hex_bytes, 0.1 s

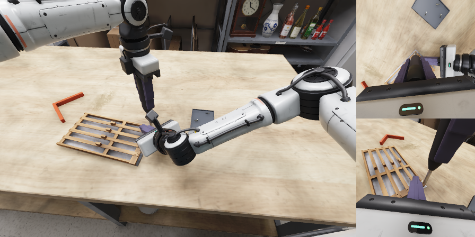R -128 459 366, -52 54 66, 79 0 61, 0. L -103 346 390, -1 100 0, 61 1 -79, 36. Base. Camera 499, 0 74 67, 100 0 0

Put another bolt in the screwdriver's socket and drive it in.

800800800800800800FF27FD806804800800800CB2800800800
